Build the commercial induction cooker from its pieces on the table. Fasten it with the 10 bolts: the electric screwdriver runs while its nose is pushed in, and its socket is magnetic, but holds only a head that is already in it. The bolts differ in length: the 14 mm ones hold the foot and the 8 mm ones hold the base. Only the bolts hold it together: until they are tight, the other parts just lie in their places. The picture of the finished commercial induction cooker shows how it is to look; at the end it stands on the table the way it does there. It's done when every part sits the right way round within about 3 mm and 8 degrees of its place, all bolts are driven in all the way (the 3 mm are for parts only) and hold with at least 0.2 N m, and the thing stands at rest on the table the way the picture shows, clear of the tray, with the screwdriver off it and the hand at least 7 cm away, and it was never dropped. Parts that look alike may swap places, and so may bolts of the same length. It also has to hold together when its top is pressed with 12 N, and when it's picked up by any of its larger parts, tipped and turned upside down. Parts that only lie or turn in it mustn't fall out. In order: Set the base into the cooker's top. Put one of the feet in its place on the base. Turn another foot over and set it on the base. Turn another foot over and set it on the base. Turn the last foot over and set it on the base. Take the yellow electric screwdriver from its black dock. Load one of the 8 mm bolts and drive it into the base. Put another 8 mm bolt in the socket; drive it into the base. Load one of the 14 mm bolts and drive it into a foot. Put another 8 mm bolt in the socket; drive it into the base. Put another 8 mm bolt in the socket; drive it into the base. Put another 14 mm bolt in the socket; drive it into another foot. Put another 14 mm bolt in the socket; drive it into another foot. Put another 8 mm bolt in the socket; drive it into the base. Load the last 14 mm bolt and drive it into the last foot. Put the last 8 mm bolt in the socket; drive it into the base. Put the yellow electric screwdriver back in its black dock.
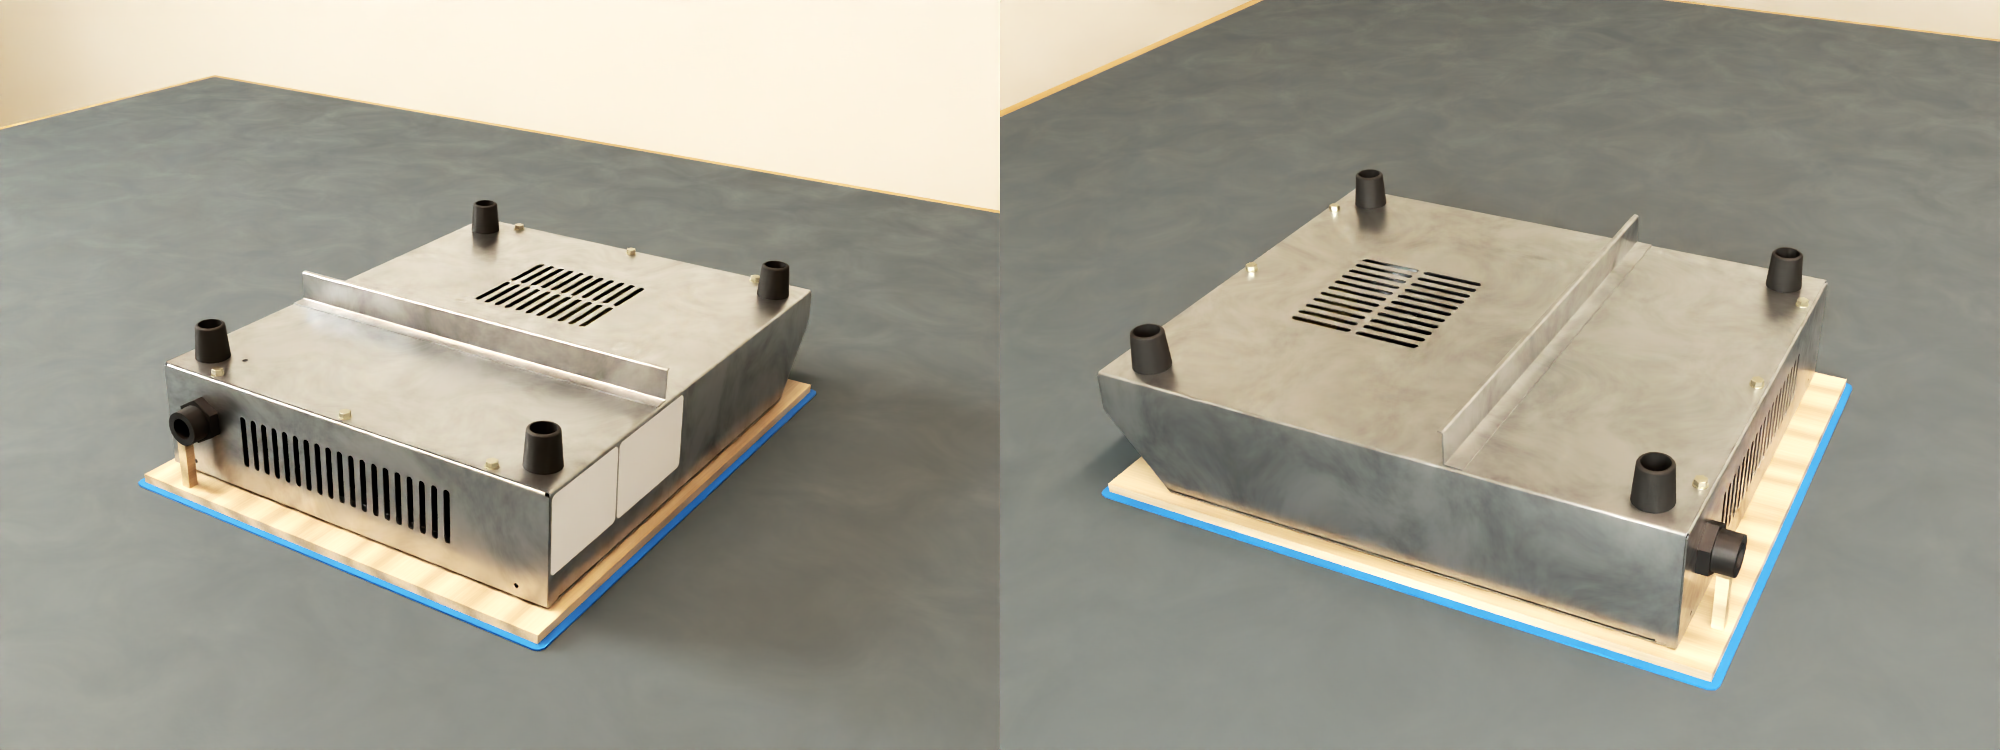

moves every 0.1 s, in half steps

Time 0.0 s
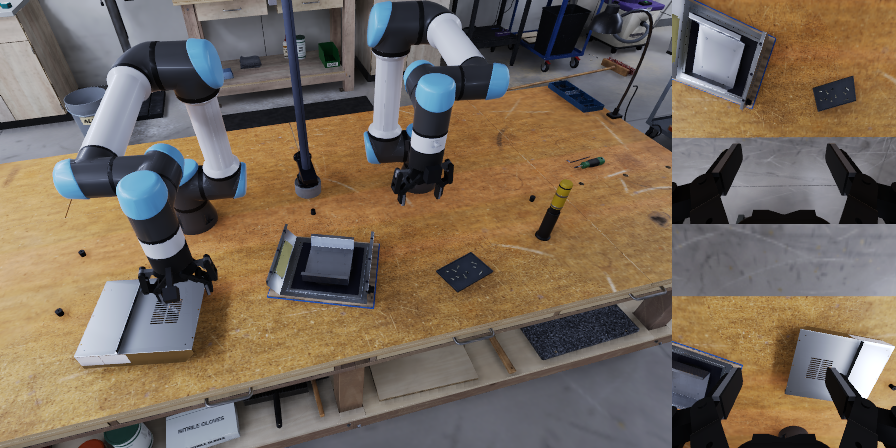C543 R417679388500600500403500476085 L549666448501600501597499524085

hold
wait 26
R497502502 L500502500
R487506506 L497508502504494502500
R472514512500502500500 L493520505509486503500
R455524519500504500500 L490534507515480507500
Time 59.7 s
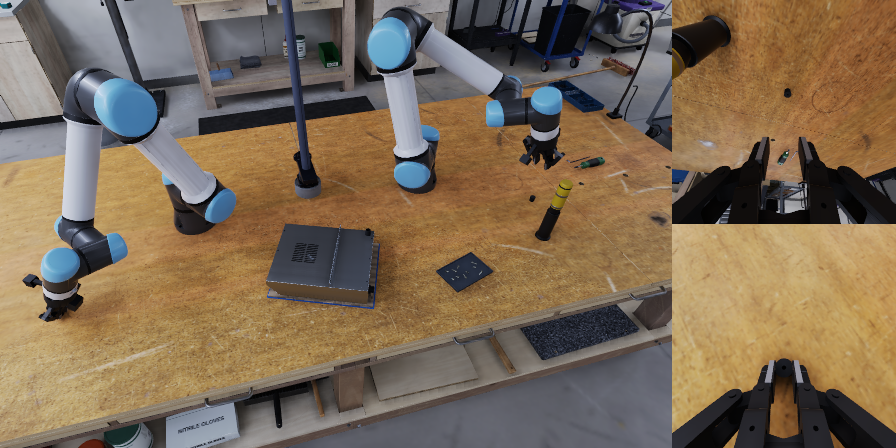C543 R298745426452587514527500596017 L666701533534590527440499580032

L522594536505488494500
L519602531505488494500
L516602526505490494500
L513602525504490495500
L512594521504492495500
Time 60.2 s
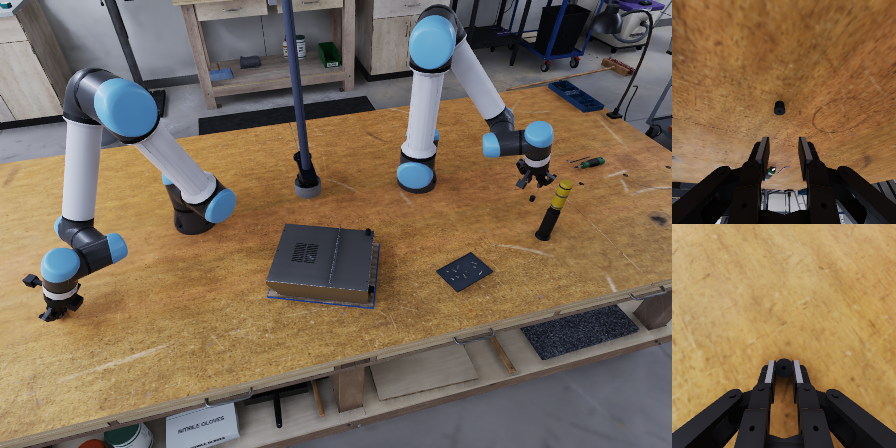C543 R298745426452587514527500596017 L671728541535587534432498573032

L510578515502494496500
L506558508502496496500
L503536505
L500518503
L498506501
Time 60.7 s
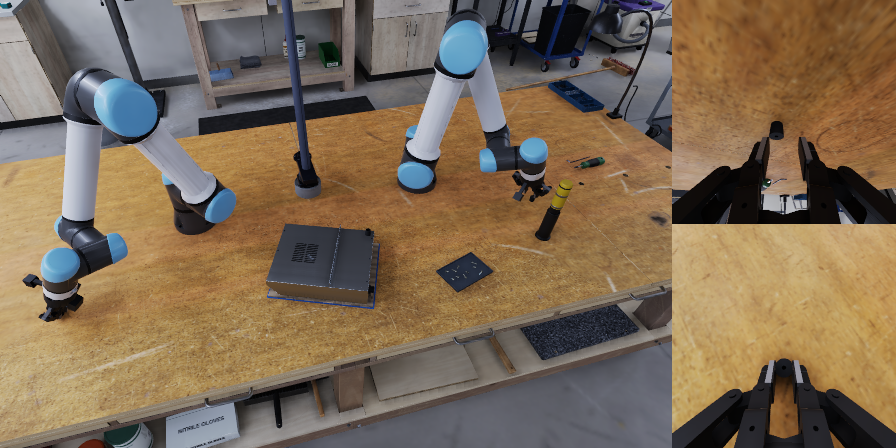C543 R298745426452587514527500596017 L672739543536586536430499572032

hold
L500502500
hold
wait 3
R500498500
R500492500498500494500
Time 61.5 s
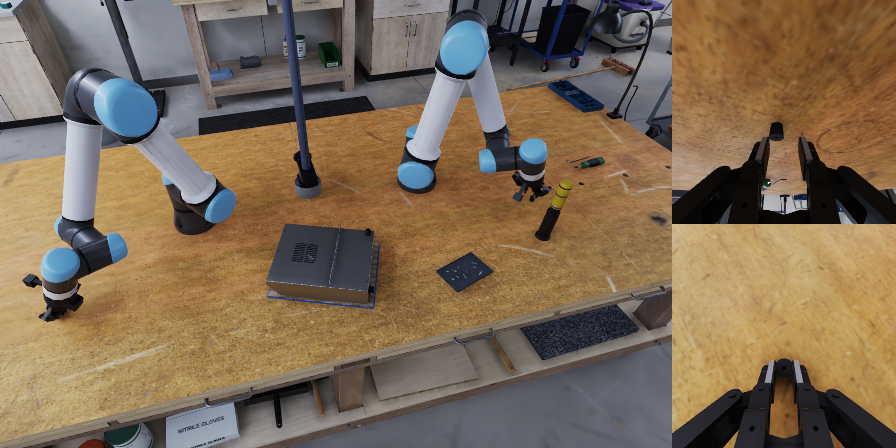C543 R298745426452587514527500596017 L672739543536586536430499572032

R500486500495500486500
R498486501491500470500
R497490502488500455500
R496492501487500446500
R496492501485500444500
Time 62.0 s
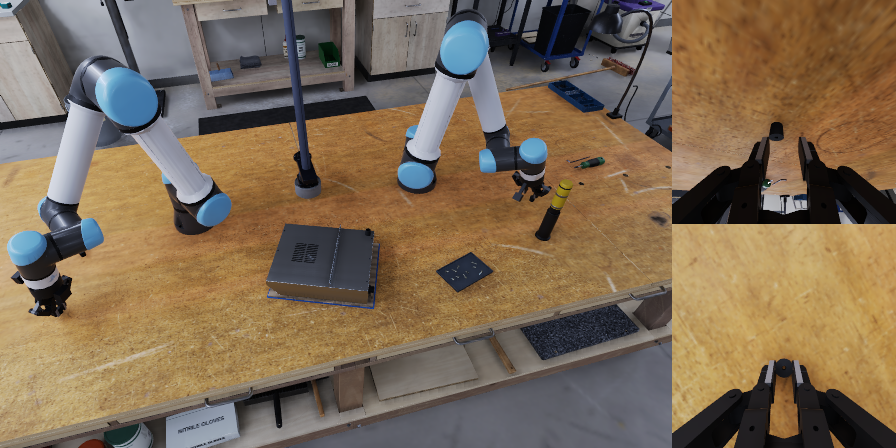C543 R298742426481598506527500596017 L672739543536586536430499572032

R496492501484500443500
R494494502484500443500
R494498502484500443500
R494500502484500443500
R494502502483502441500
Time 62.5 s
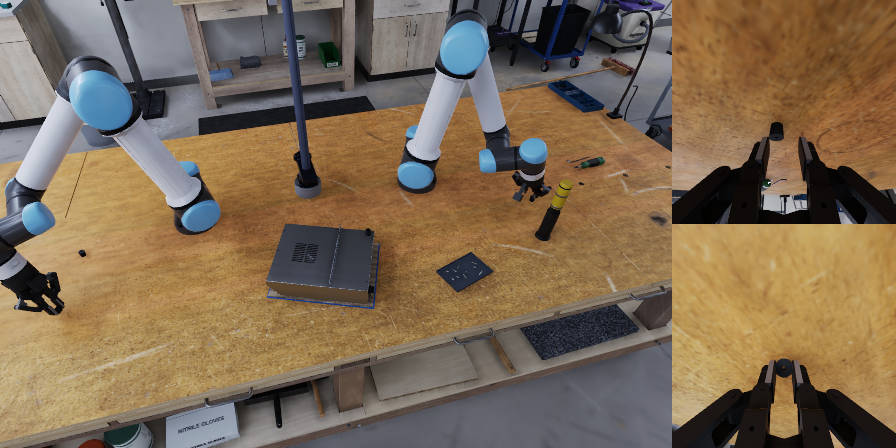C543 R296741426531595491527500596017 L672739543536586536430499572032

R494504502483502441500
R494506502483500441500
R494508502484500443500
R494510502487500450500
R496512501490500461500
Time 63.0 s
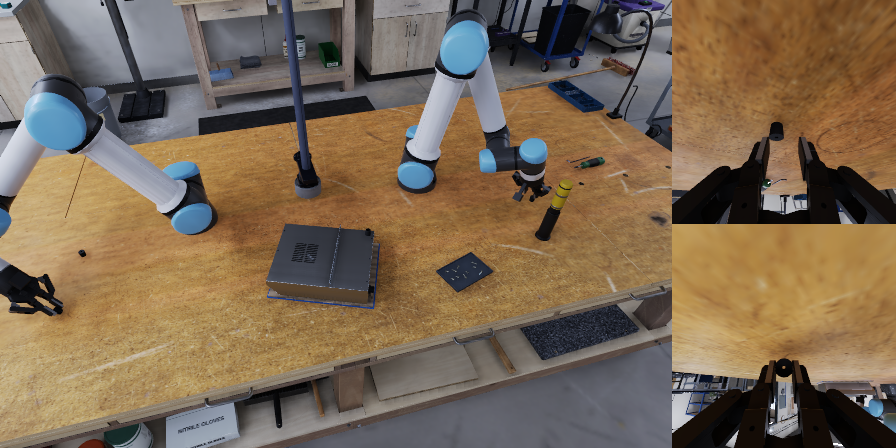C543 R295743426572566479528500596017 L672739543536586536430499572032

R498512501493500476500
R500512503496500488500
R500508500
R500506500502498499515
hold
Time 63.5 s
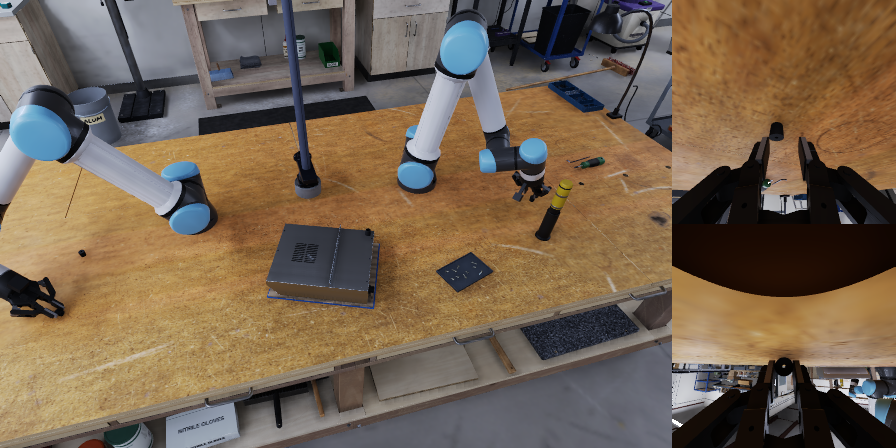C543 R295745427580556477528500596031 L672739543536586536430499572032

R500502500500500500500
hold
R500500500
hold
hold
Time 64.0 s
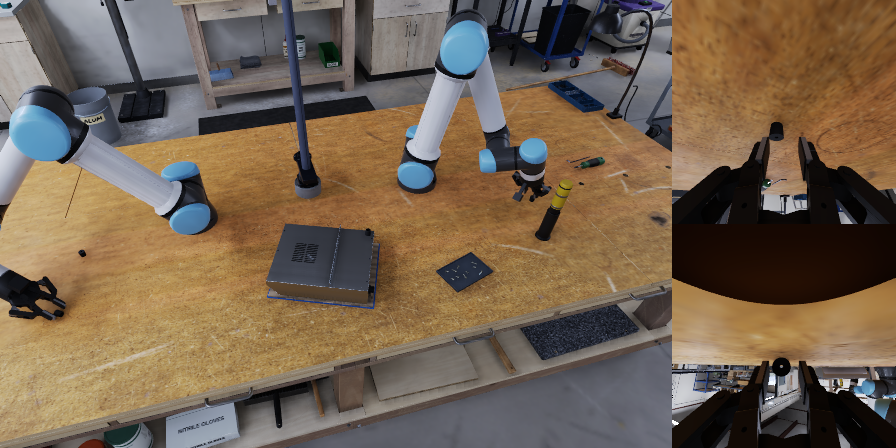C543 R295745427580556477528500596032 L672739543536586536430499572032

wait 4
R500498500
R500496500501500502500
R500492500503500508500
R500488500503500515500
R503486500508500529500
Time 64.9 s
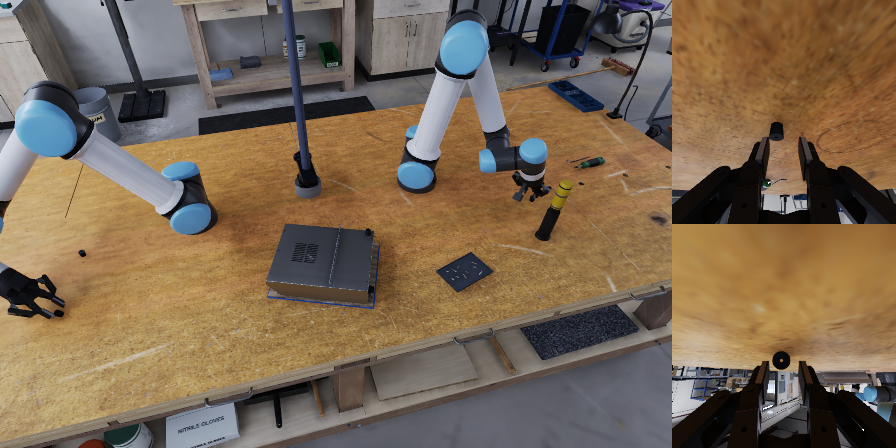C543 R295743427575563478528500596032 L672739543536586536430499572032

R504486499513500542500
R503488498514500551500
R504492499513500554500
R504494499513500554500
R506494498515500556500
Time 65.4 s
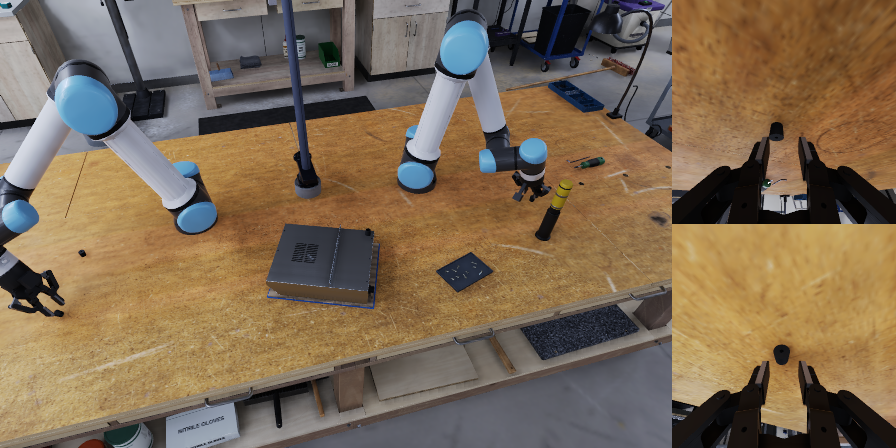C543 R296741426538592489528500596032 L672739543536586536430499572032

R506496498516500555500
R506494498516500555500
R504496499515500556500
R504496499515500556500
R506498498515500556500
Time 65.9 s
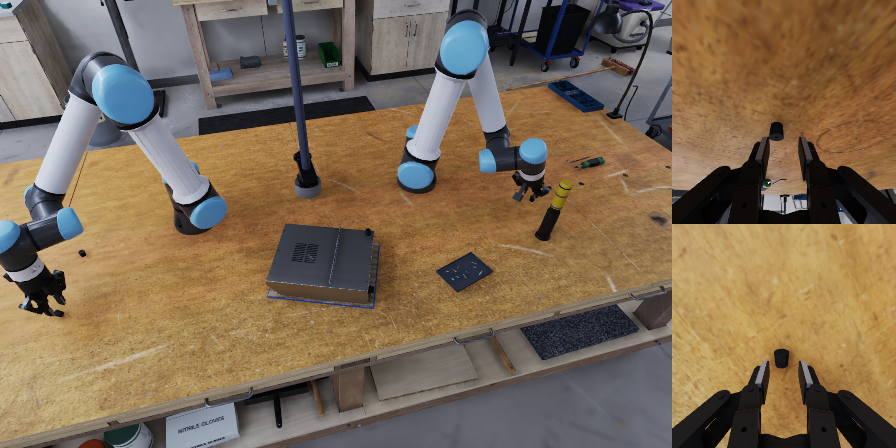C543 R297740426489599503528500596032 L672739543536586536430499572032

R506498498516500555500
R504498499514500551500
R503498498512500545500
R503500498510500532500
R503502500505500518500
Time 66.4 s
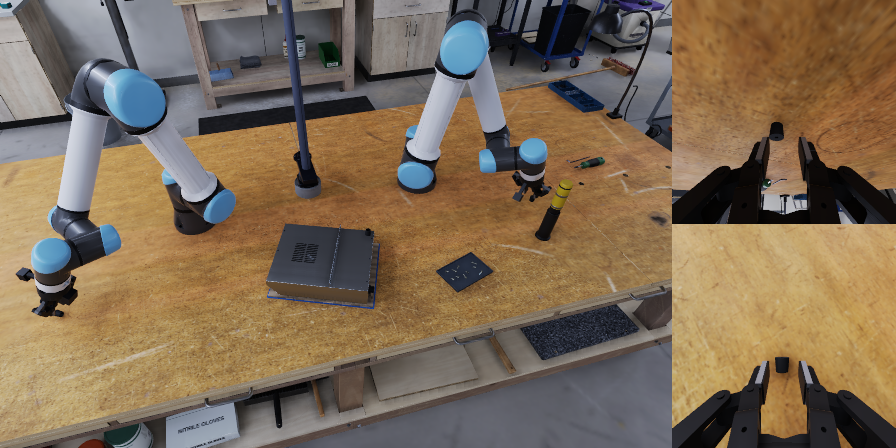C543 R298739426454588513528500596032 L672739543536586536430499572032

R501502502503500508500
R500502500 L500500500
hold
hold
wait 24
R499504498
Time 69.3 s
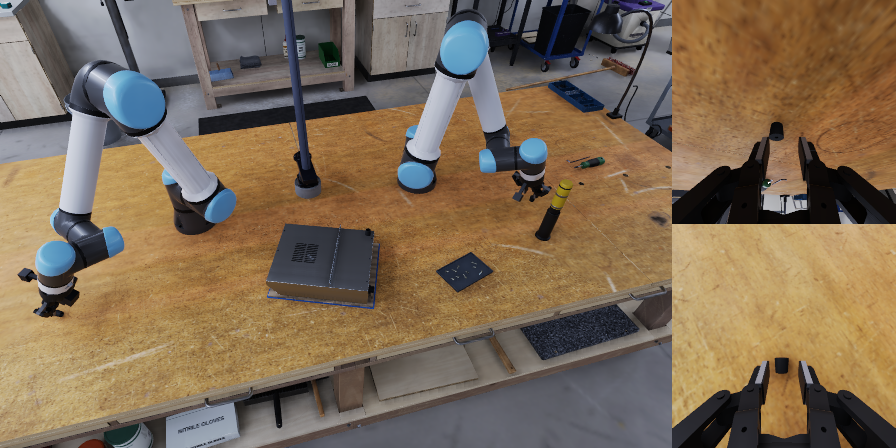C543 R298739426452587514528500596032 L672739543536586536430499572032

R498510497
R498518497
R499522498
R500520500
R500516500
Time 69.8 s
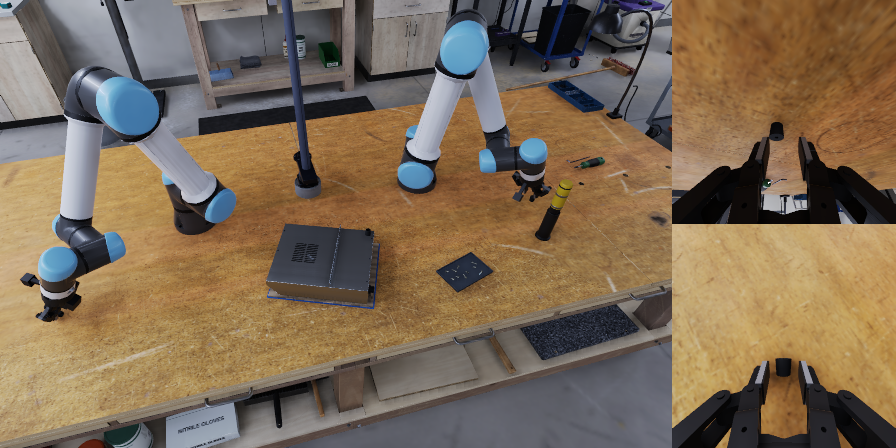C543 R298744425452587514528500596032 L672739543536586536430499572032

R499510498
R502504499
R502502499
hold
hold
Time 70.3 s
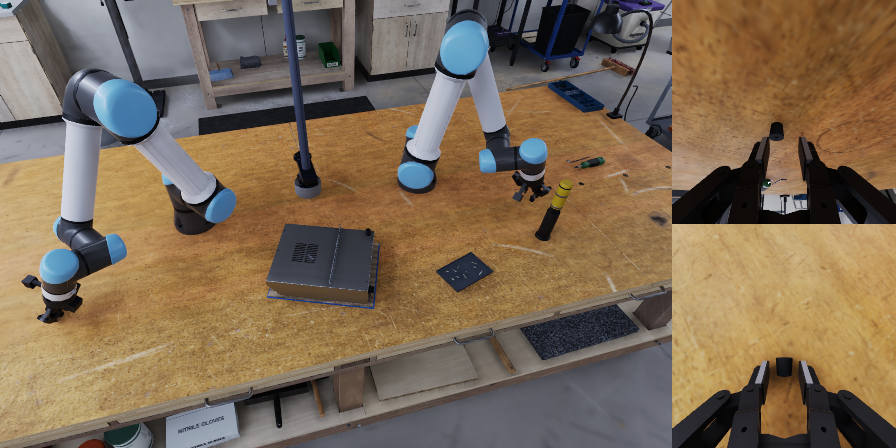C543 R298745425452587514528500596032 L672739543536586536430499572032

R498500501500500500480
hold
R500500500
hold
hold
R500500500500500500495
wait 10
R500498500
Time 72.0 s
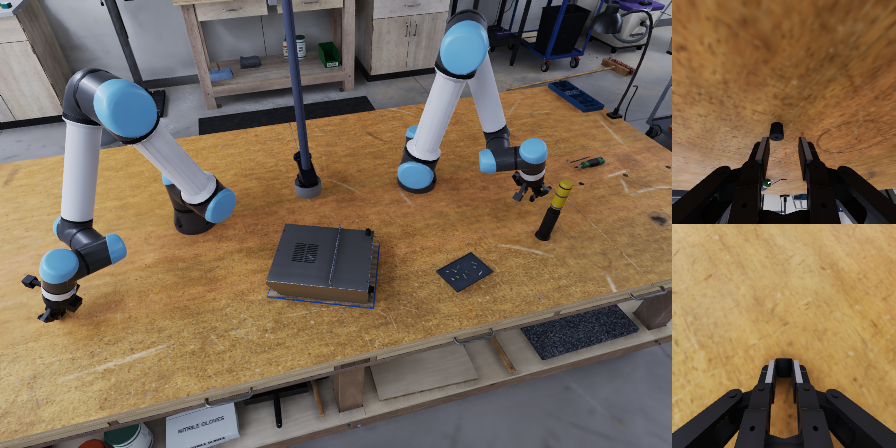C543 R298745425452587514528500596017 L672739543536586536430499572032

R500496500
R503488500
R511480502500496497500
R529474504499492491500
R549474504496488483500
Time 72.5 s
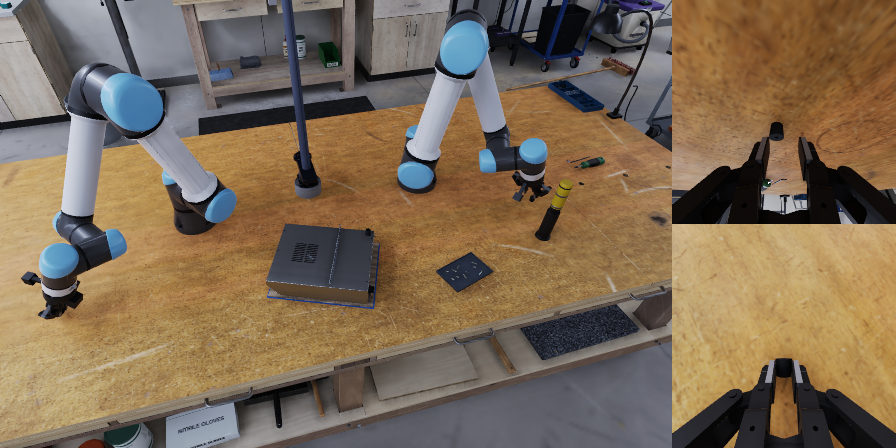C543 R301741425454588512525500597017 L672739543536586536430499572032

R575478506496482476500
R592484509497478471500
R601486512497474468500
R606488512498474465500
R609486507499474464500
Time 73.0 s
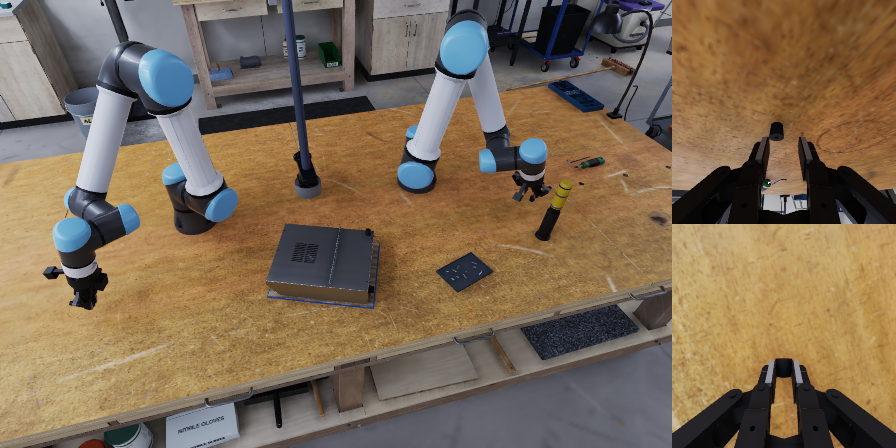C543 R326736427476597501504500600017 L672739543536586536430499572032

R610486504502472464500
R609486499504472463500
R610486494506472464500
R608486490508472465500
R608486488509474464500
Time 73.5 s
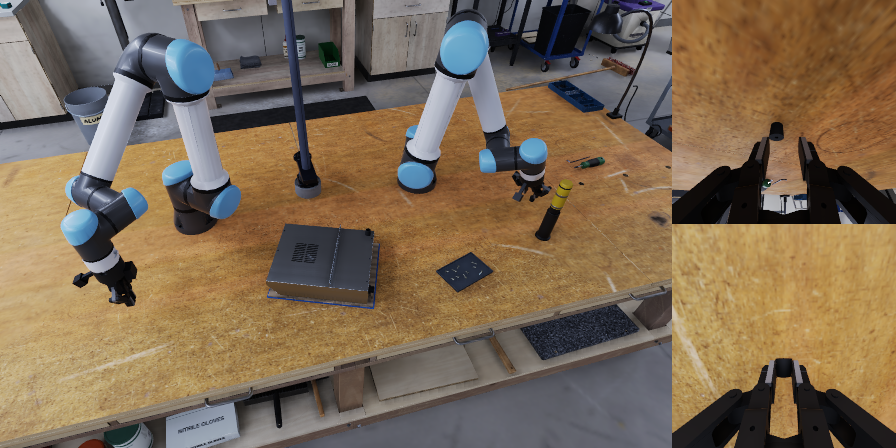C543 R355733426506600502477499597017 L672739543536586536430499572032

R606486492510474466500
R608486498512474468500
R608486505512476468500
R607488510513476469500
R606488516515476470500
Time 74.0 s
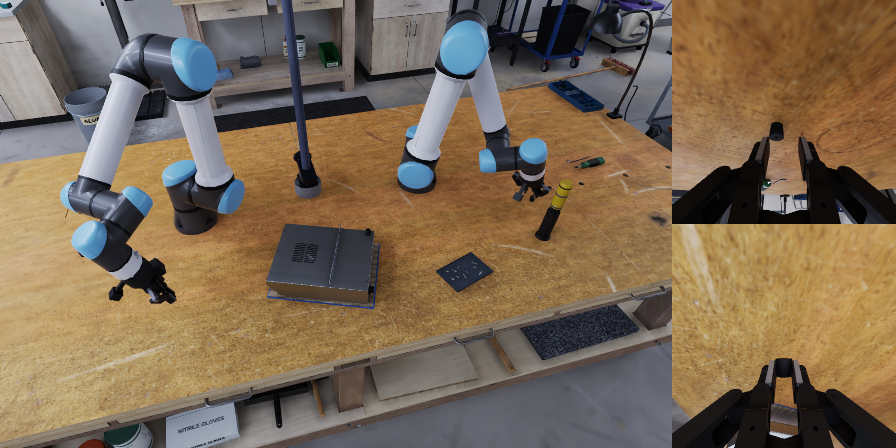C543 R384729426532593517455499589017 L672739543536586536430499572032

R604488520517476471500
R602486527517474471500
R599486533519474472500
R601486539522474472500
R600486542525474473500
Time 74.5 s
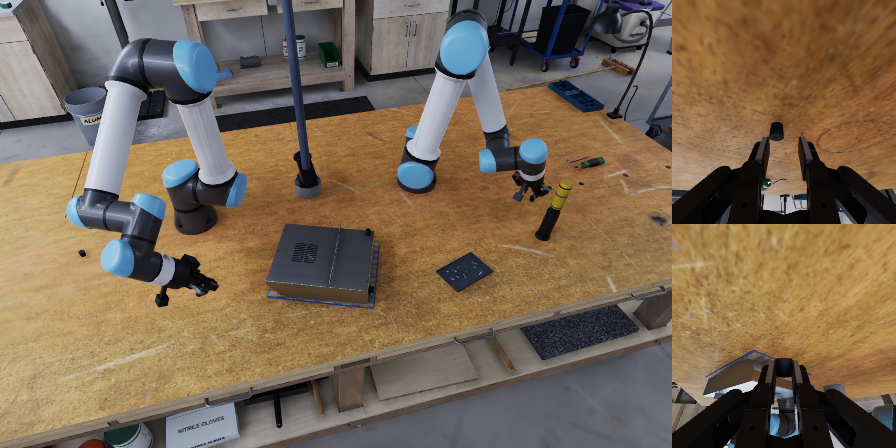C543 R412725434546579540435500576017 L672739543536586536430499572032

R599486541526472474500
R599484533526472474500
R600484525527474476500
R600488521527476479500
R592492516526476482500
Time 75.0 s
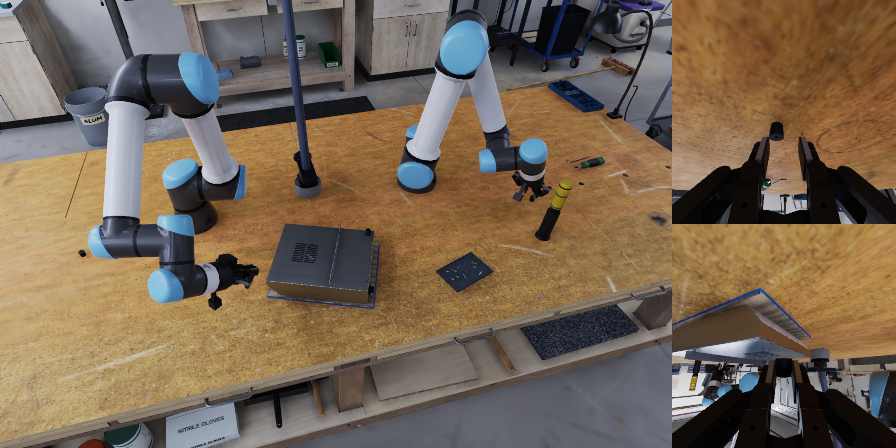C543 R440721442547557568418500557017 L672739543536586536430499572032

R575498513524480486500
R552506508518488490500
R528510502510494493500
R513508498 L500500500
hold
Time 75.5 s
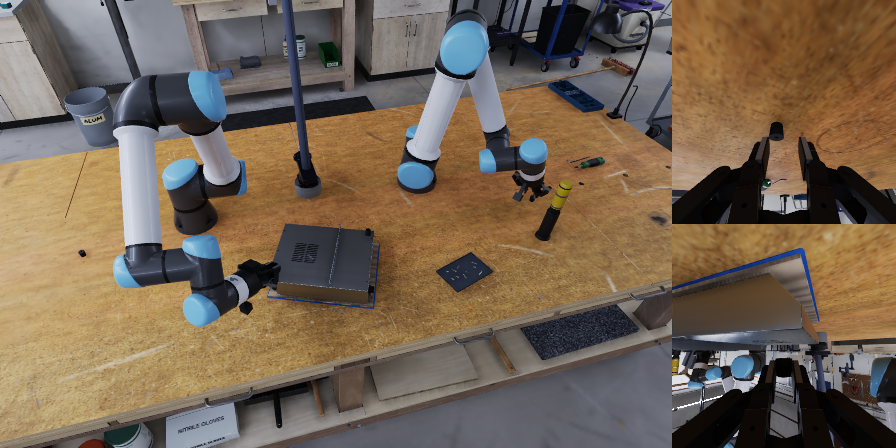C543 R452722444543544579412500547017 L672739543536586536430499572032

R500502500
hold
hold
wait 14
R499502498
R498506497
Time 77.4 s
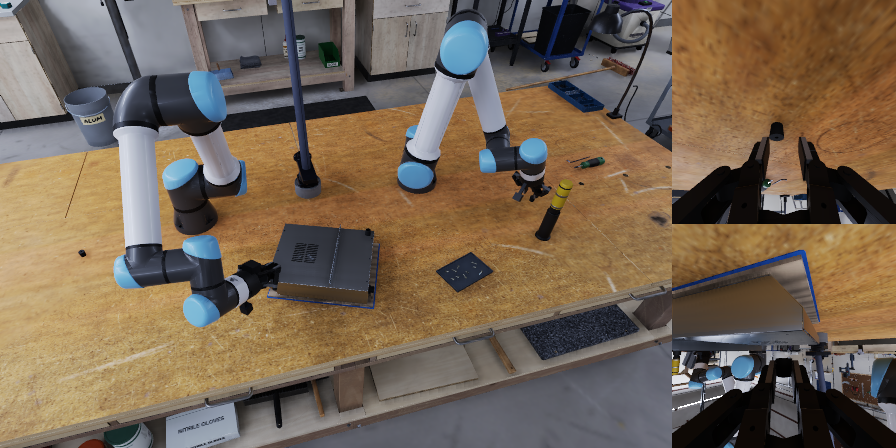C543 R452722444543544579412500548017 L672739543536586536430499572032

R493512493
R490518492
R493520493
R495518493
R498514497
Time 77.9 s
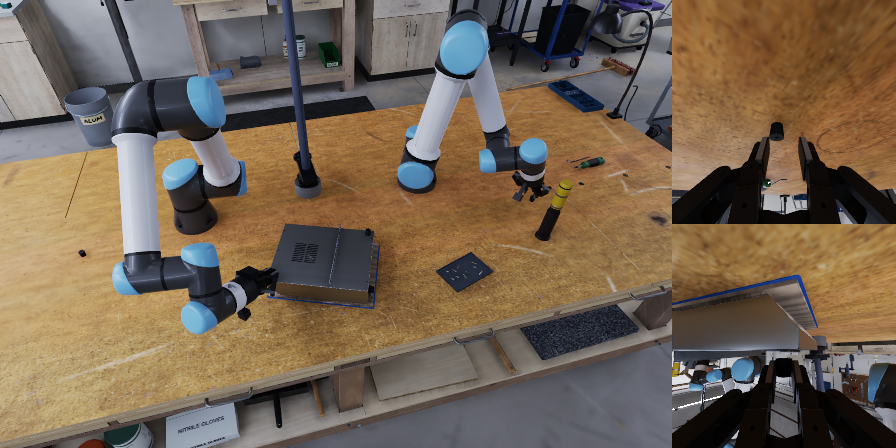C543 R450727442543544579412500547017 L672739543536586536430499572032

R499512498
R500508500
R500506500
hold
R500502500500498500515
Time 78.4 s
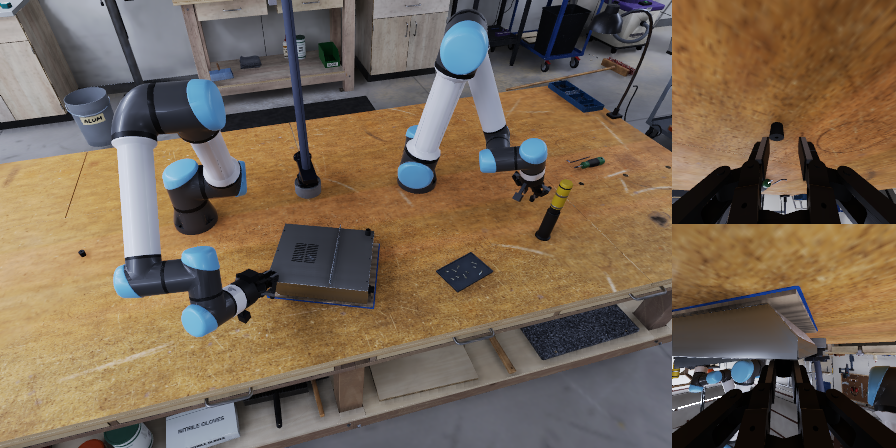C543 R450729442543543579412500547017 L672739543536586536430499572032

hold
R500502500500500500500
hold
hold
hold
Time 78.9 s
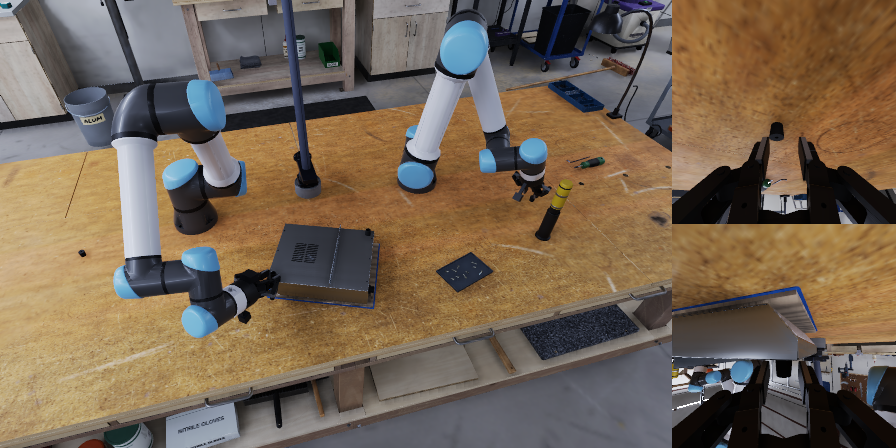C543 R450729442542543580412500547032 L672739543536586536430499572032

hold
hold
hold
hold
hold
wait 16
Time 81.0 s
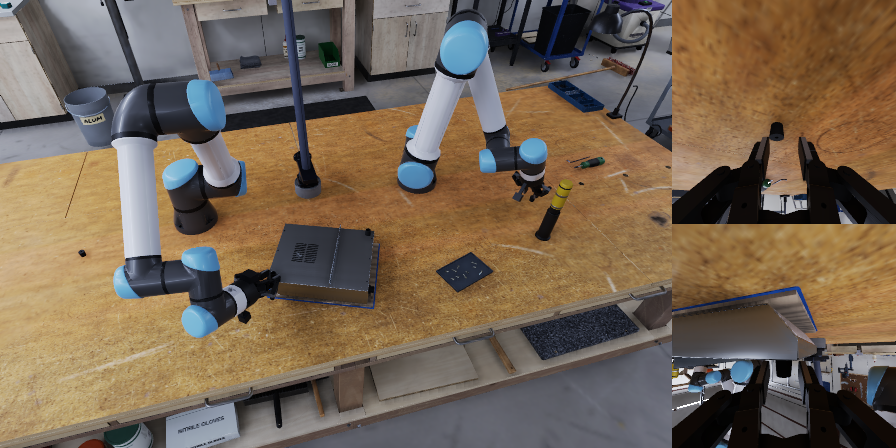C543 R450729442542543580412500547032 L672739543536586536430499572032

hold
hold
hold
hold
hold
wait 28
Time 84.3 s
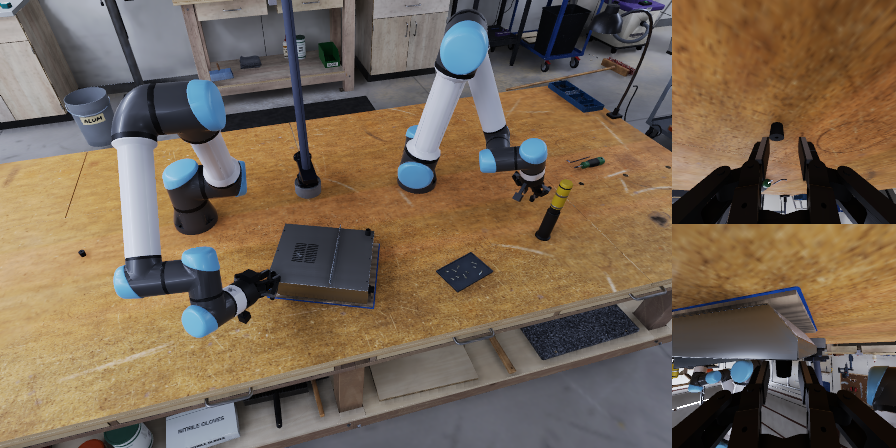C543 R450729442542543580412500547032 L672739543536586536430499572032

R500500500 L503500500
R500498500 L506502498
R499490498 L509508496
R498480497 L511512495
R493472493498502501500 L509518496
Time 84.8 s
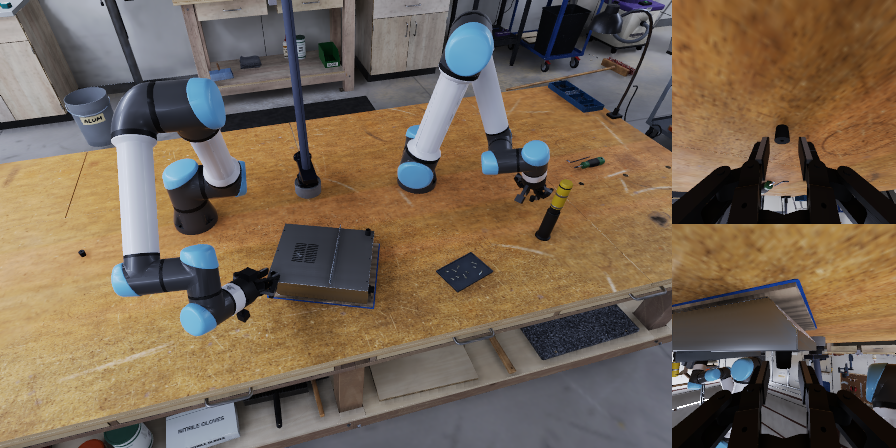C543 R449726441542544579412500547032 L674741542536586536430499572032

R485468493497506502500 L503520498
R464474498493514505500 L500518500
R446486503489522508500 L500514500
R432498504482532513500 L500508500
R421504502478538518500 L500504500
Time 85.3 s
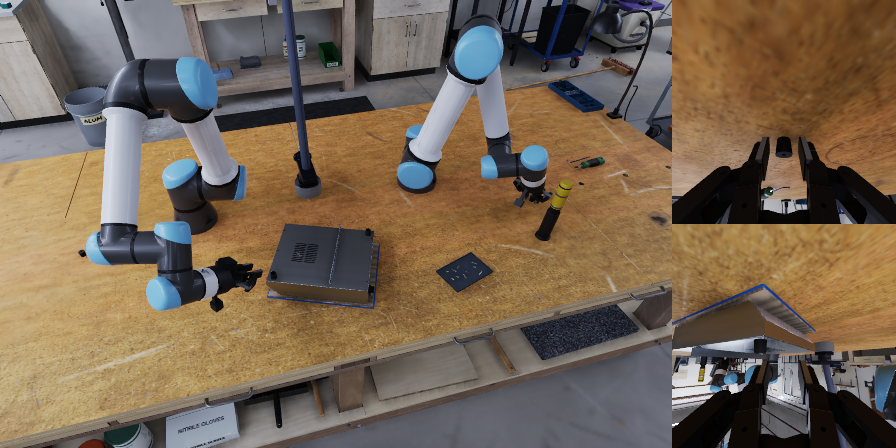C543 R436722441554555564423500564032 L674745542536586536430499572032

R418510491478542520500
R419512478478544525500 L500500500500500500480
R419512468479544527500
R416510461482544527500
R414510460485544528500
